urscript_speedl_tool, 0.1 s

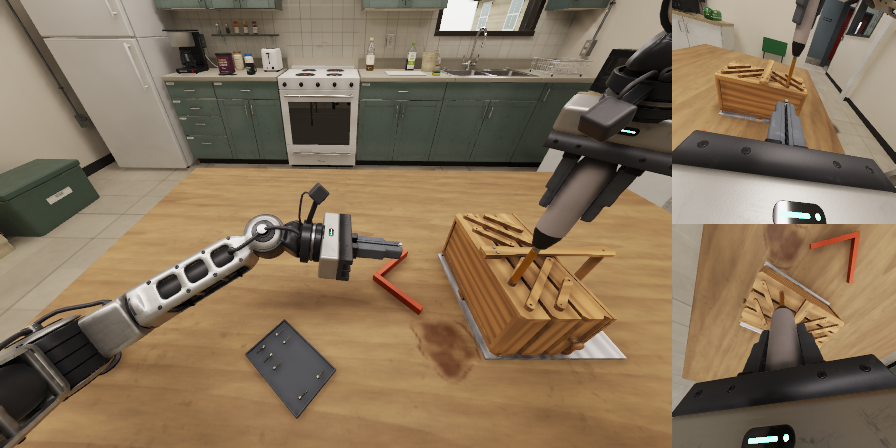R 309 179 268, 9 99 9, -69 0 72, 36. L 95 285 289, 99 12 -2, -2 0 -100, 2. Base. Camera 488, 0 62 78, 100 0 0

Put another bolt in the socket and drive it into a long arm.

speedl(in_tool([0.000, 0.000, 0.000, 0.00, 0.00, 0.00]), a=5) # right
rq_move(195) # right
speedl(in_tool([0.000, 0.000, 0.000, 0.00, 0.00, 0.00]), a=5) # left
rq_move(255) # left
set_base([0.000, 0.000, 0.00])
